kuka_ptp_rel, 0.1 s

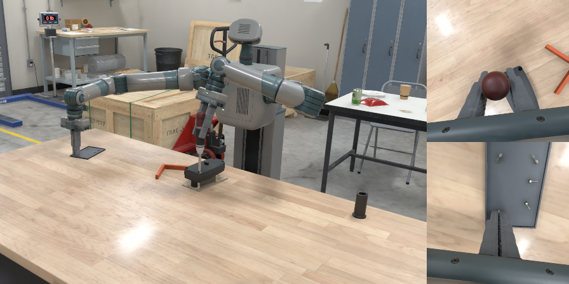R joints 80 56 -81 75 -96 88 -171, 676 -498 15, 3 0 -100, -18 98 0, 2. L joints 98 40 -75 111 -93 94 -129, 625 161 233, 33 -12 -94, -34 -94 0, 33. Torso joints 564. Camera 1917 1129 730, -78 -54 -31, -58 81 3

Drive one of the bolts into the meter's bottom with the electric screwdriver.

R: GRIP(0.4)
L: PTP_REL {A1 -0.25, A2 0.03, A3 -0.10, A4 0.32, A5 -0.24, A6 -0.17, A7 0.25}
L: GRIP(15.3)
